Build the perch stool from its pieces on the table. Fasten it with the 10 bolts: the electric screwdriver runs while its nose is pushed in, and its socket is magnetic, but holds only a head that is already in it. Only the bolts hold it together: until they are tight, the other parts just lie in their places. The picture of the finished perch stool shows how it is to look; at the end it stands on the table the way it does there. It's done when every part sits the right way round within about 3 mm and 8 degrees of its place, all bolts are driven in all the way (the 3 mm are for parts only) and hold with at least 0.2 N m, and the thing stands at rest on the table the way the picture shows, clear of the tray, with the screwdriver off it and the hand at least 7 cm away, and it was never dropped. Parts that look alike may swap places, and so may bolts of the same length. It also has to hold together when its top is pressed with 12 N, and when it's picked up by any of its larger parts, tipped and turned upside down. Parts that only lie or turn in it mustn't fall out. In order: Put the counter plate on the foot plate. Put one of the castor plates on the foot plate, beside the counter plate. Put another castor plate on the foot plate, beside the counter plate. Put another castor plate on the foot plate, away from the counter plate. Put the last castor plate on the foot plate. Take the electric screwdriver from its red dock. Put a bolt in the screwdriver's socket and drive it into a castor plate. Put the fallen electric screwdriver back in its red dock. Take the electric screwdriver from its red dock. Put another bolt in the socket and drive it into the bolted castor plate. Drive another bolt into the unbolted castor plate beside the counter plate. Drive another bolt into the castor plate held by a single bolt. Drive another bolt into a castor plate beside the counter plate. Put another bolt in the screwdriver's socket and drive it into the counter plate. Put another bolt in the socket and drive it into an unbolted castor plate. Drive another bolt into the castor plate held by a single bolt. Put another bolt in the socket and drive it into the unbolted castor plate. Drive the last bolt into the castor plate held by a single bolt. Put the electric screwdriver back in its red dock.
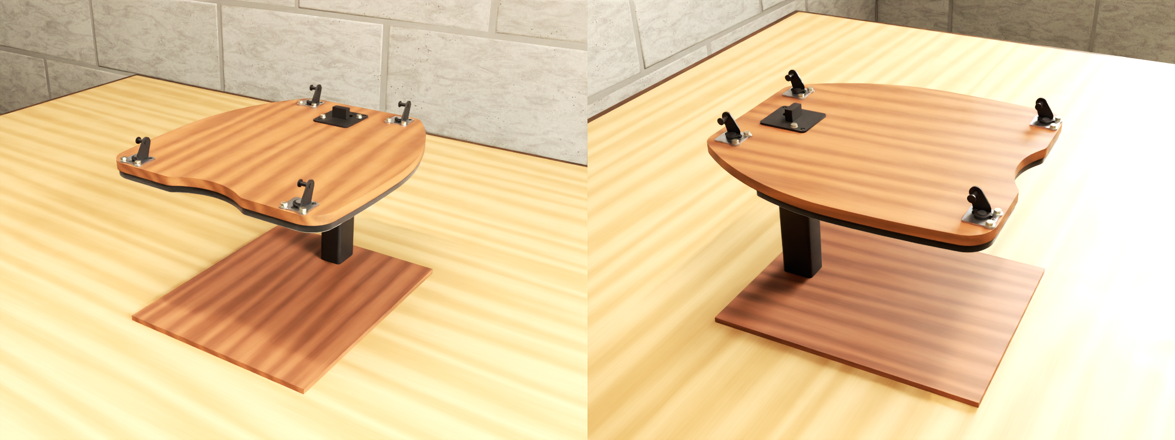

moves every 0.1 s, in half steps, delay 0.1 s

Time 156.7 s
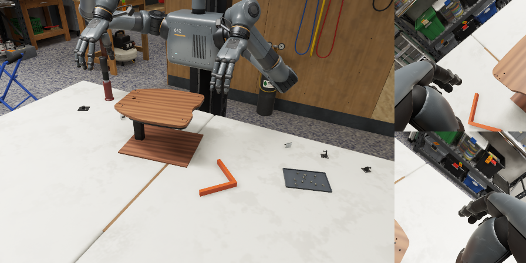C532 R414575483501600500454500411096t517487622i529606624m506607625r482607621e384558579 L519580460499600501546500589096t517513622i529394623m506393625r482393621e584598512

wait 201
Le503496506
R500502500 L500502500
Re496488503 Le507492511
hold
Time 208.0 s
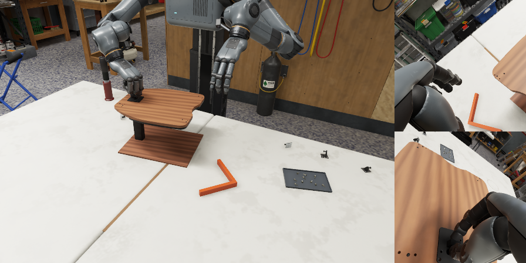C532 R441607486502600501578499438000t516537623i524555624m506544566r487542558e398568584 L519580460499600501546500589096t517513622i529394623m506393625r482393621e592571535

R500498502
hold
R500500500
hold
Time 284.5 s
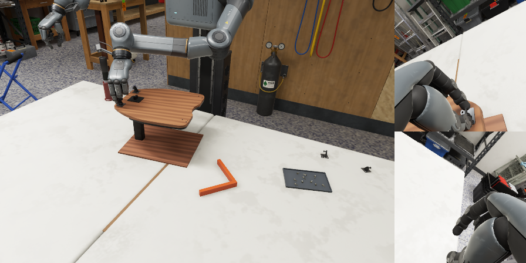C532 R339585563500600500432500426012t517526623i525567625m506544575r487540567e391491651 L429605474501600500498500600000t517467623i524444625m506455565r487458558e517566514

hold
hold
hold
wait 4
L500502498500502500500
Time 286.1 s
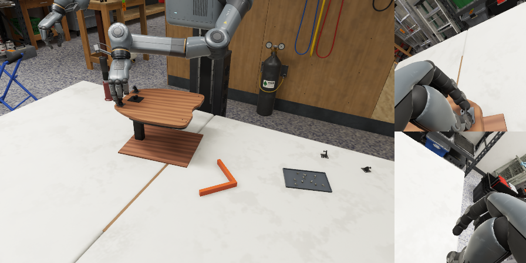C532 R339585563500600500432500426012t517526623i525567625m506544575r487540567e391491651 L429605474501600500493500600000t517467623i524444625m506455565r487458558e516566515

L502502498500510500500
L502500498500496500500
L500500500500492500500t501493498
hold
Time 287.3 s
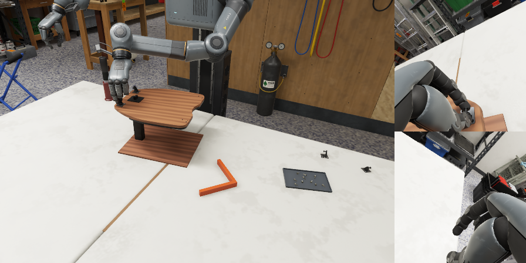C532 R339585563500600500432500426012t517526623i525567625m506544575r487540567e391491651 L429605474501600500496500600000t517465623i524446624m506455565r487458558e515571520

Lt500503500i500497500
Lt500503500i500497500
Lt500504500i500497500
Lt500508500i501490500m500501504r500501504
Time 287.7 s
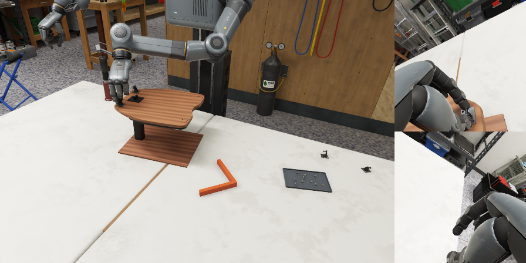C532 R339584563500600500432500426012t517526623i525567625m506544575r487540567e391491651 L429605474501600500496500600002t517468623i524443624m506455565r487458558e515572520

L500500500m500500506r500501505
Lt500504500i501492500m500500506r500501505
Li500496501m500500506r500501505
L500492500r500501504
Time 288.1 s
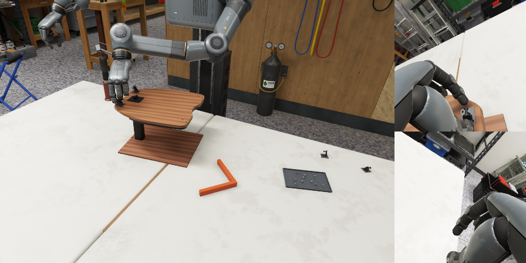C532 R339584563500600500432500426012t517526623i525567625m506544575r487540567e391491651 L429605474501600500496500600013t517474623i525434624m506456571r487459563e515571520

L500482500e501492490
L504472500m500500501e506486481
L510468501e513482475
L514472502e517482476
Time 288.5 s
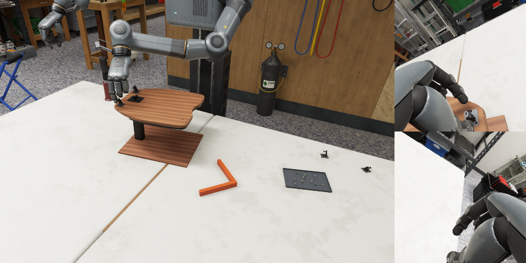C532 R339585563500600500432501426012t517526623i525567625m506544575r487540567e391491651 L429601474501600500496500600013t517474623i525433625m506456574r487460566e516569517

L518476500
L514484500e514492488
hold
hold
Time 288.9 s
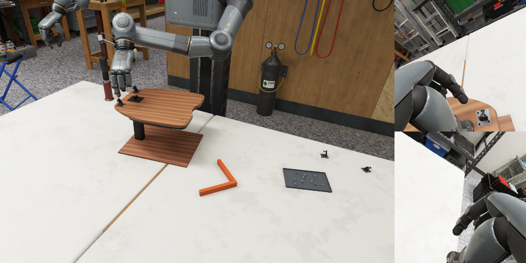C532 R339584563500600500432500426012t517526623i525567625m506544575r487540567e391491651 L432596474501600500496500600013t517474623i525433625m506456575r487460566e519567514

L500500500
hold
hold
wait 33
L506492499500502500500
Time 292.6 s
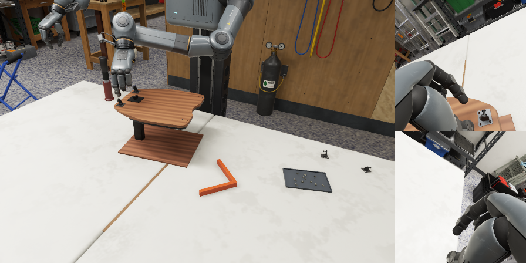C532 R339584563500600500432500426012t517526623i525567625m506544575r487540567e391491651 L432596474501600500496500600013t517474623i525433625m506456575r487460566e519567514

L517482496500504500500
L535478490500512502500
L554478485500520502500
L573482481502524500500
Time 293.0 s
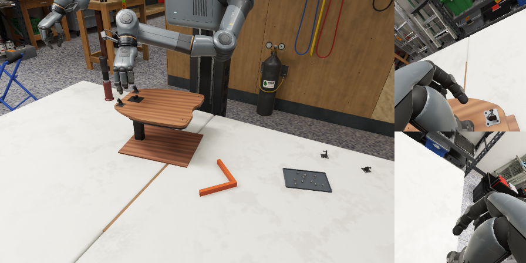C532 R338585563500600500432501426012t517526623i525567625m506544575r487540567e391491651 L438593473500600500503500600013t517474623i525433625m506456575r487460566e527568512

L587486481502526500500e598506486
L592486477500526500500
L592486475500526500500
L590488477502526500500
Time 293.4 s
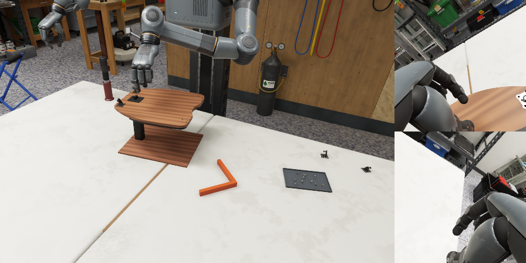C532 R339584563500600500432500426012t517526623i525567625m506544575r487540567e391491651 L457589468500600500522500597013t517474623i525433625m506456575r487460566e550569510

L590488477502526500500
L592488475500526500500e601480515
L592488475500526500500
L586488476502526500500
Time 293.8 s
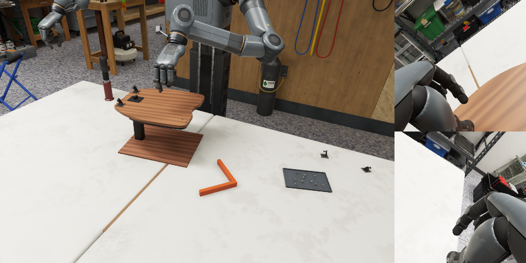C532 R339585563500600500432501426012t517526623i525567625m506544575r487540567e391491651 L477587463500600500542500591013t517474623i525433625m506456575r487460566e572565514

L577490479502524500500
L567492482500524500500
L558494485500526500500
L548494486502522500500
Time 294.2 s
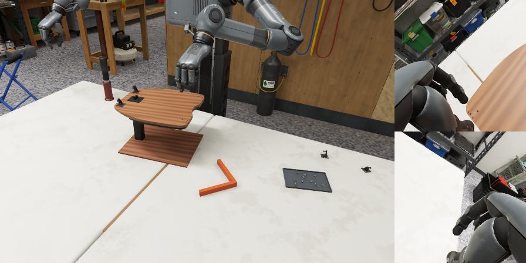C532 R339584563500600500432500426012t517526623i525567625m506544575r487540567e391491651 L493585459499600500559500581013t517474623i525433625m506456575r487460566e587560520

L538494489502516500500
L525496493500510500500
hold
hold
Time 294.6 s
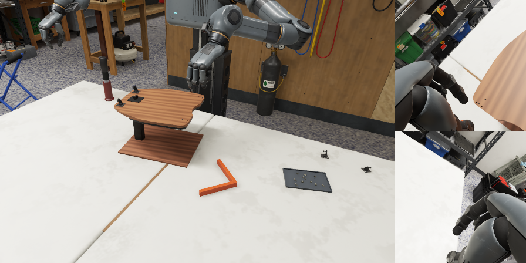C532 R339584563500600500432500426012t517526623i525567625m506544575r487540567e391491651 L500584457499600501567500574013t517474623i525433625m506456575r487460566e592557522

hold
hold
hold
R500500504 L498500500 B500500495
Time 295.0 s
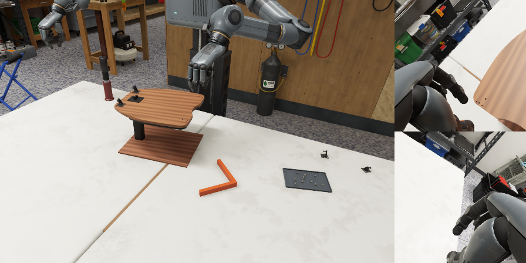C532 R339584563500600500432500426012t517526623i525567625m506544575r487540567e391491651 L500584457499600501567500574013t517474623i525433625m506456575r487460566e591557522

R496500514500502500500 L488500501500502500500 B500500487
R492500531500506500500 L471500502500506500500 B500500477
R489500543500508500500 L461500505500508500500 B500500468
R488500547500508500500 L457498505500508500500 B500500460
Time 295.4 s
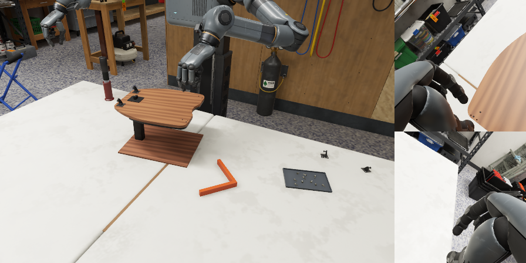C532 R335584579500600500425500433012t517526623i525567625m506544575r487540567e397488659 L485584458499600501574500567013t517474623i525433625m506456575r487460566e582558514

R492502545500506500500 L461498507500506500500 B500500454
R495500540500506500500 L467500508500506500500 B500500448
R498498536500506500500 L471500508500506500500 B500500442
R500500534500506500500 L473500509498506500500 B500500436
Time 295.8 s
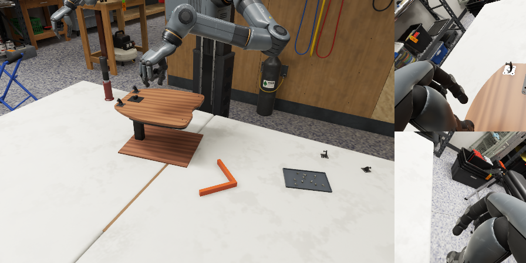C532 R332584615500600501413500450012t517526623i525567625m506544575r487540567e409484676 L454584465500600502586499550013t517474623i525433625m506456575r487460566e560559501

R502500532500506500500 L472498511498506500500 B500500431
R502500531500504500500 L474498513500504500500 B500500427
R505500527498504500500 L478498511500504502500 B500500423
R505500523500504500500 L485500510500504500500 B500500420
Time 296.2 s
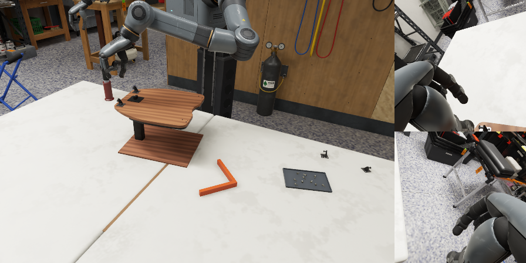C532 R339584659500600500403500474012t517526623i525567625m506544575r487540567e429483696 L418584484500600501596500526013t517474623i525433625m506456575r487460566e529560491

R506500519e509500507 L489500509 B500500418
R506500513500502500500 L491500507500502500500 B500500418
L495500505 B500500418
B500500420
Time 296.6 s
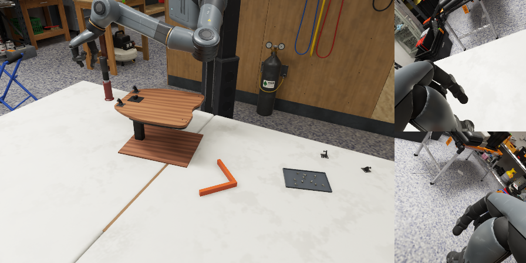C532 R357585702500600500400500500012t517526623i525567625m506544575r487540567e454483713 L387584511501600501600499500013t517474623i525433625m506456575r487460566e496560489

R499498496 L504500497 B500500422
R497498492 L507498493500498502500 B500500426
R494500487500498500500 L507500489 B500500429
R490500487500496500500 L510500487500498500500 B500500433
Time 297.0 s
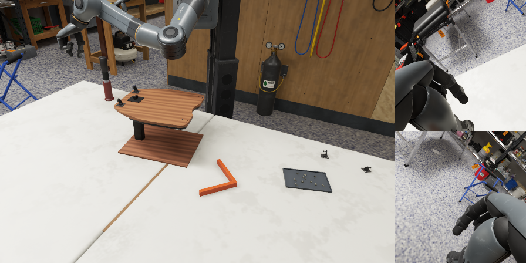C532 R381584732500600500403500523012t517526623i525567625m506544575r487540567e478483722 L368584539500600501597500478013t517474623i525433625m506456575r487460566e470560494

R484500486500496500500 L510500483500496500500 B500500440
R478498481500496500500 L511500477500494500500 B500500446
R475498477500494500500 L512500471500494500500 B500500454
R473498474502494500500 L512500467500494500500 B500500460
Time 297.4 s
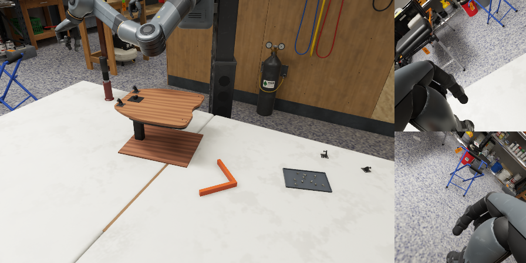C532 R399585748500600499407501536012t517526623i525567625m506544575r487540567e495485726 L360584559500600501594500465013t517474623i525433625m506456575r487460566e454559499

R471498474500494500500 L512500465500494500500 B500500469
R469498474500494500500 L512500465500494500500 B500500477
R467500476500492500500 L512500465500494498500 B500500485
R463500473500492500500 L513500463500492498500
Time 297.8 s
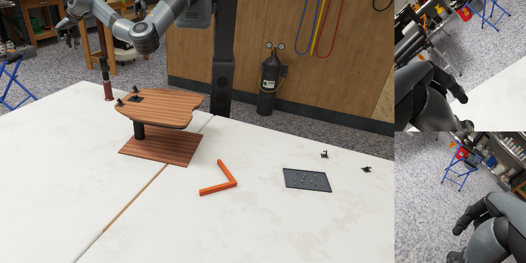C532 R402585750500600500408501538012t517526623i525567625m506544575r487540567e501487729 L359584562501600501593500462013t517474623i525433625m506456575r487460566e451558499

R465500473500494500500 L511500463500492500500 B496500499
R473498476502494500500 L510500469500494500500 B488500501
R486496484 L511500479 B479500501
R499494492500498502500 L511494489500498502500 B469500500
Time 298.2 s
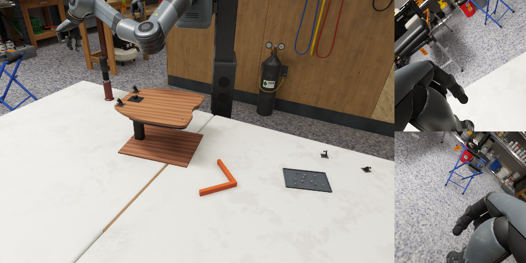C532 R400585745501600500406501534012t517526623i525567625m506544575r487540567e503491731 L364584556501600501594499466013t517474623i525433625m506456575r487460566e461557496

R506496499 B460500500
B453500500
R504498500 L504498499 B447500501
L502500498 B441500501
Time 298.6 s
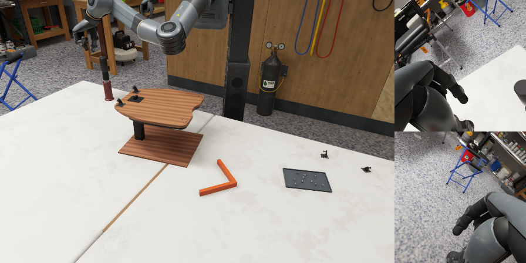C532 R421585744500600500406500534012t517526623i525567625m506544575r487540567e523491730 L386584554500600501594500467013t517474623i525433625m506456575r487460566e481557495

R500498498 B437500501
R502498498 L504498499 B434500501
B433500502
B434500501
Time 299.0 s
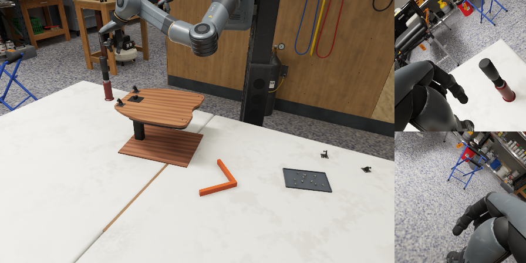C532 R449584741500600500406500534012t517526623i525567625m506544575r487540567e551491728 L415584551500600501594500467013t517474623i525433625m506456575r487460566e511557492

B435500501
B438500501
B442500501
B449500501
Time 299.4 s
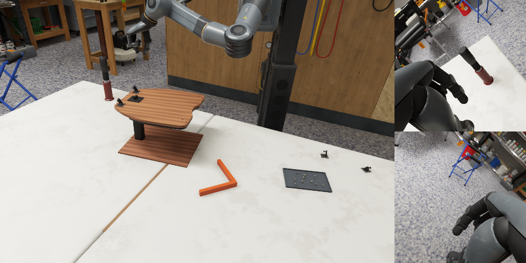C532 R477584739500600500406500533012t517526623i525567625m506544575r487540567e579491726 L443583548500600501595500467013t517474623i525433625m506456575r487460566e538557490

L496502501 B455500501
R496502501 B463500501
R496502501 B472500500
L494502501 B482500500
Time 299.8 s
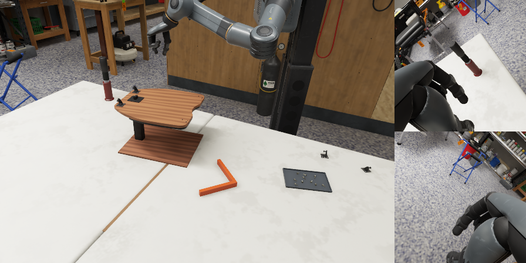C532 R494584737500600500406500533012t517526623i525567625m506544575r487540567e595491724 L460583547500600501595500468013t517474623i525433625m506456575r487460566e556557489

B492500500
R492504499 L494504499 B498500505
R483504492500498498500 L499504488500498498500 B500500516
R467502474500494498500 L512502467500494498500 B500500531
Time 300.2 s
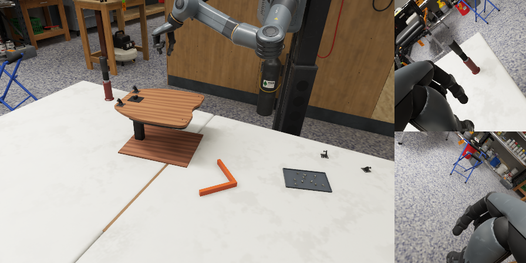C532 R492585735500600500405501531012t517526623i525567625m506544575r487540567e595492724 L463584544501600501595500470013t517474623i525433625m506456575r487460566e560557488

R455498456500490500500 L525500447500490500500 B500500546
R452494446502488500500 L532500439502488500500 B500500557
R458496446502488500500 L531500447502488500500 B500500565
R467500458500490500500 L525500461500492500500 B500500570
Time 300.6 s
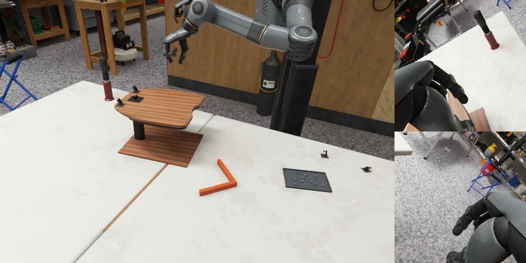C532 R464584703501600500400501507012t517526623i525567625m506544575r487540567e569500724 L482584511500600502600500494013t517474623i525433625m506456575r487460566e590554480

R475500471500494500500 L521500474498494500500 B500500573
R488500482 L516500486e516506502 B500500572
R499500492500498502500 L507498495500498500500 B500500568
R505498505500500502500 L496500503500500500500 B500500562
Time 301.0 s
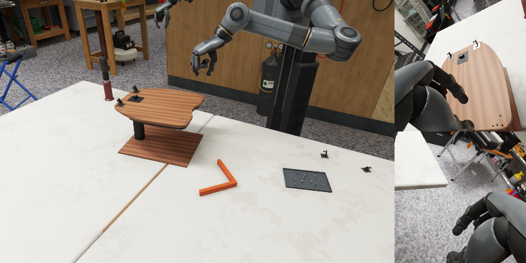C532 R443585665501600500402501482012t517526623i525567625m506544575r487540567e541504713 L509584483500600501598500519013t517474623i525433625m506456575r487460566e622555480

R509498521500504500500 L484498512500504500500 B500500553
R511502538500506500500 L473500523500506500500 B500500541
R515502554500508500500 L460498529500508500500 B500500527
R518500567500512500500 L451498536500510500500 B500500512
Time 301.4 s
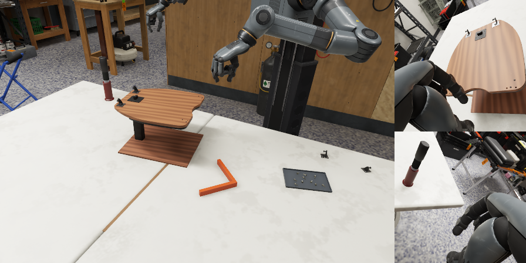C532 R439584650500600501404500473012t517526623i525567625m506544575r487540567e531498704 L520584475500600502596500528013t517474623i525433625m506456575r487460566e632556482

R520500569498512500500 L449498538500512500500
R519502559498510500500 L458500533500510500500
R513500538500506500500 L471500523500508500500
R508500517 L487500508e488494497
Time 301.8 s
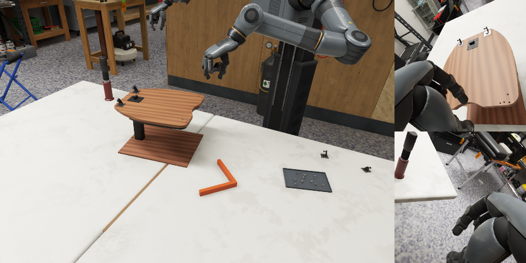C532 R442584662500600500402500480012t517526623i525567625m506544575r487540567e537491703 L511584482500600501598500521013t517474623i525433625m506456575r487460566e623557481

hold
hold
hold
R500500500500502500500
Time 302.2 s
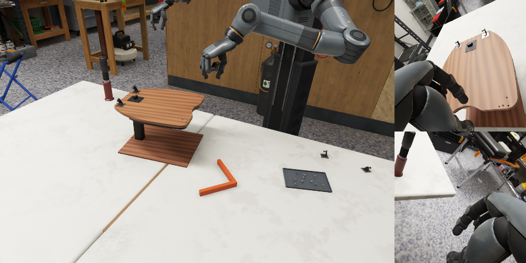C532 R443584662500600500402500480012t517526623i525567625m506544575r487540567e537491703 L511584482500600502598500520013t517474623i525433625m506456575r487460566e623556480

hold
hold
hold
hold
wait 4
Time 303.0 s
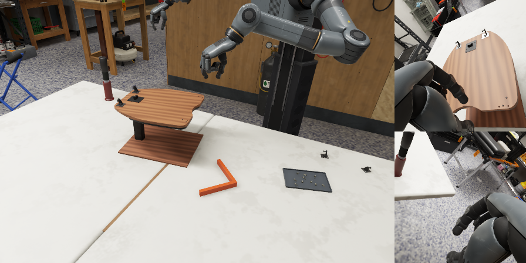C532 R443585662500600500402500481012t517526623i525567625m506544575r487540567e537491703 L511584482500600502598500520013t517474623i525433625m506456575r487460566e623556480

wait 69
L511492493
L526486487
L545488475500502500500
L561494465500504500500
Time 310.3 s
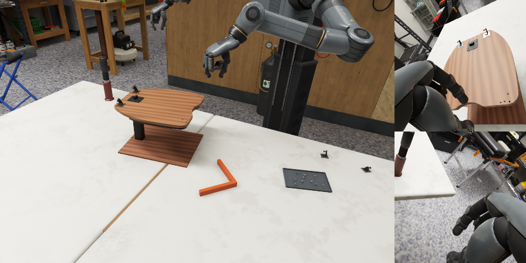C532 R442585662500600500402500481012t517526623i525567625m506544575r487540567e537491703 L516582479500600502598500520013t517474623i525433625m506456575r487460566e629554480

L577502461500504500500
L587512464
L590526473500502498500
L587536481500504498500
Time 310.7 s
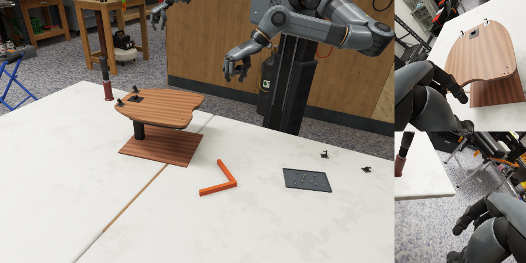C532 R443585662500600500402500480012t517526623i525567625m506544575r487540567e537491703 L534584471499600502598500517013t517474623i525433625m506456575r487460566e647551486

L586544491500504498500
L585548498500504500500
L585552500
L585554498500502498500
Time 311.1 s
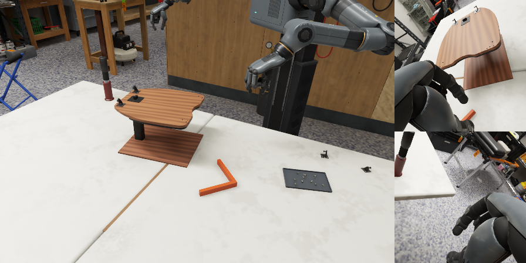C532 R443585662500600500402500481012t517526623i525567625m506544575r487540567e537491703 L553595470499600502599501515013t517474623i525433625m506456575r487460566e663554499

L585556498500504498500
L587556499500504498500
L589554497500504498500
L589552495
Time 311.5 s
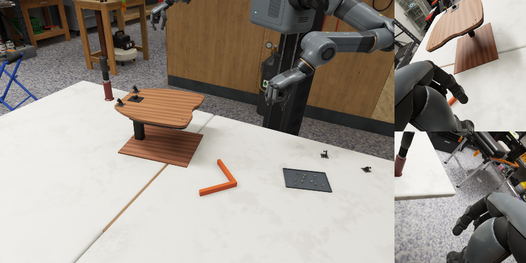C532 R443585662500600500402500481012t517526623i525567625m506544575r487540567e537491703 L573607470500600502599500512013t517474623i525433625m506456575r487460566e675553514

L586552491500502500500
L582554488500504500500
L583554484500504498500
L585552480e509510539
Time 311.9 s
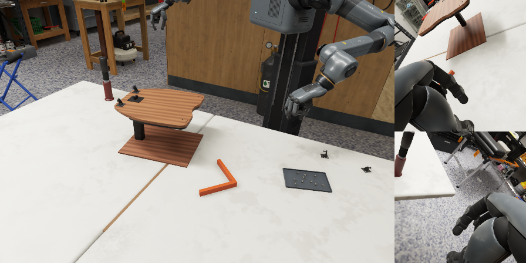C532 R443585662500600500402500481012t517526623i525567625m506544575r487540567e537491703 L592618467499600501600501510013t517474623i525433625m506456575r487460566e681551524

L585554478500504498500e501530542
L583558480
L575554481500504500500
L569550482
